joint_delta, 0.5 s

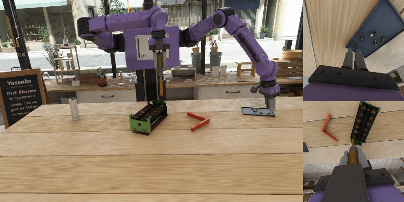R joints 110 23 88 100 -33 -113 121, 435 -14 287, 0 1 -100, -12 -99 -1, 30. L joints 119 18 -19 78 2 -40 82, 523 527 42, 0 24 -97, -100 0 0, 12. Torso joints 717. Base. Camera 1412 -186 475, -93 12 -35, 14 99 -6

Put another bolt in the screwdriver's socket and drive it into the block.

R501499500499501499500470 L490502501491504499505500 B500500500
